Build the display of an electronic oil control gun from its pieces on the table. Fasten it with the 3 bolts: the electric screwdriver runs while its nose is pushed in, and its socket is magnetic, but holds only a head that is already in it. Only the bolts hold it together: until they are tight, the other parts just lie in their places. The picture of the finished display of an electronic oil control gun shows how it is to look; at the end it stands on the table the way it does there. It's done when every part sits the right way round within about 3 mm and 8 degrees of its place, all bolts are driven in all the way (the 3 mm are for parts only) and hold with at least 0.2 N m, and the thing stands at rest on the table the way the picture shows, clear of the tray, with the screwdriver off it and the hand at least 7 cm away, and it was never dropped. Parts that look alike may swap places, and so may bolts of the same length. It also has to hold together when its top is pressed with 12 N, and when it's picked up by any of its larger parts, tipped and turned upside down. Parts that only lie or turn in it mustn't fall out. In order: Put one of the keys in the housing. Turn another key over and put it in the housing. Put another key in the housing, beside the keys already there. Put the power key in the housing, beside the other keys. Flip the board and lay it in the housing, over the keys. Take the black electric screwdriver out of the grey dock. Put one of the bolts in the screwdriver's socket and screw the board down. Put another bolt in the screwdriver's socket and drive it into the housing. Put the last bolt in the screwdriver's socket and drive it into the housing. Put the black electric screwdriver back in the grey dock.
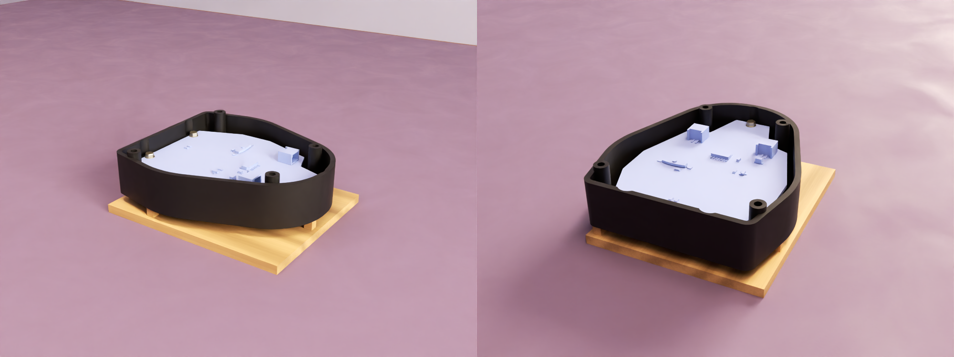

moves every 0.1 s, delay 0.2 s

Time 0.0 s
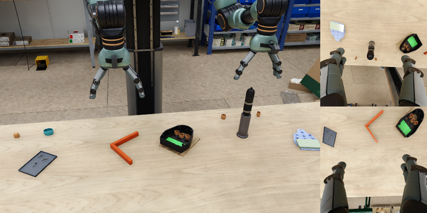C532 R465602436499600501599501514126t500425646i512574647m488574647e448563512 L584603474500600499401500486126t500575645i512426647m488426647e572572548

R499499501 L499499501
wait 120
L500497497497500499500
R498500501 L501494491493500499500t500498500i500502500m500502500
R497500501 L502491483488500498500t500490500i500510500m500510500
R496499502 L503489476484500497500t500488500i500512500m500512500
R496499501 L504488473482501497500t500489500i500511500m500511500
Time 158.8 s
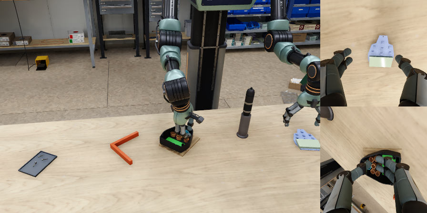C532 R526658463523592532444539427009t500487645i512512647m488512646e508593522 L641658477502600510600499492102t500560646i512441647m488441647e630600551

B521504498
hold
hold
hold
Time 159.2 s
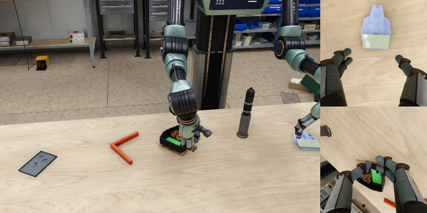C532 R529658447523592532443540428009t500487645i512512647m488512646e512593509 L645658461502599510600499491102t500560646i512441647m488441647e634601536

hold
hold
hold
hold
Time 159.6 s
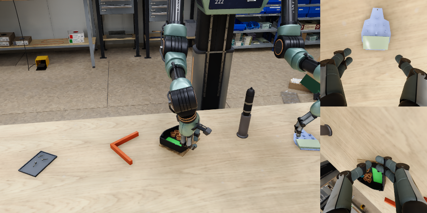C532 R529658449523592532443539428009t500487645i512512647m488512646e512593508 L644657463502600509600499491102t500560646i512441647m488441647e634600536

hold
hold
hold
hold
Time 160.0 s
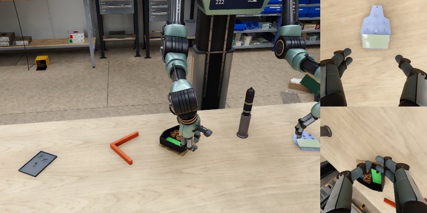C532 R529658448523592532443539428009t500487645i512512647m488512646e512593508 L645658461502600510600499491102t500560646i512441647m488441647e635600536

hold
hold
hold
hold
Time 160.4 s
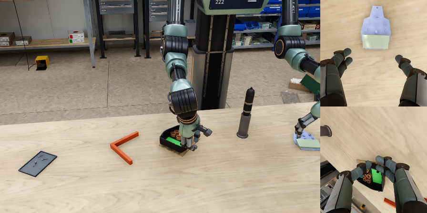C532 R529658448523592532443539428009t500487645i512512647m488512646e512593508 L645658462502600510600499491102t500560646i512441647m488441647e635600536

hold
hold
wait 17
L501504504
L503511509501500500500
